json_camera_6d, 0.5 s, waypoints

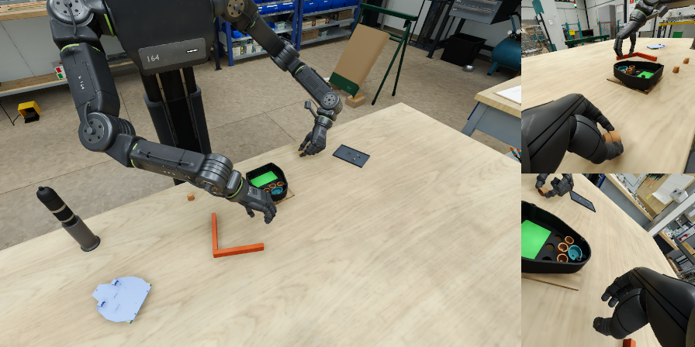R -4 111 709, 2 72 70, 100 -6 4, 24, tips 12 21 105, 18 58 105, 3 58 105, -11 58 103, -23 59 92. L 151 -77 940, -56 61 55, -6 -70 71, 9, tips 14 -23 105, 13 -52 106, 6 -37 56, -8 -35 50, -18 -35 45. Base. Camera 617, -1 -72 -70
{"right": {"position": [-0.004, 0.111, 0.709], "rotation": [-0.066, -0.694, 0.717, 0.998, -0.057, 0.036], "gripper": 0.024, "thumb": [0.012, 0.021, 0.105], "index": [0.018, 0.058, 0.105], "middle": [0.003, 0.058, 0.105], "ring": [-0.011, 0.058, 0.103], "little": [-0.023, 0.059, 0.092]}, "left": {"position": [0.151, -0.077, 0.940], "rotation": [-0.823, -0.366, -0.434, -0.064, -0.699, 0.712], "gripper": 0.009, "thumb": [0.014, -0.023, 0.105], "index": [0.013, -0.052, 0.106], "middle": [0.006, -0.037, 0.056], "ring": [-0.008, -0.035, 0.050], "little": [-0.018, -0.035, 0.045]}, "base": [0.000, 0.000, 0.000]}

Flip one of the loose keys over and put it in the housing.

{"right": {"position": [-0.004, 0.111, 0.708], "rotation": [-0.066, -0.694, 0.717, 0.998, -0.057, 0.037], "gripper": 0.024, "thumb": [0.012, 0.021, 0.105], "index": [0.018, 0.058, 0.105], "middle": [0.003, 0.058, 0.105], "ring": [-0.010, 0.058, 0.102], "little": [-0.023, 0.059, 0.092]}, "left": {"position": [0.150, -0.075, 0.942], "rotation": [-0.825, -0.366, -0.431, -0.061, -0.700, 0.712], "gripper": 0.016, "thumb": [0.013, -0.017, 0.105], "index": [0.013, -0.059, 0.106], "middle": [0.005, -0.037, 0.056], "ring": [-0.008, -0.035, 0.050], "little": [-0.018, -0.034, 0.045]}, "base": [0.000, 0.000, 0.000]}
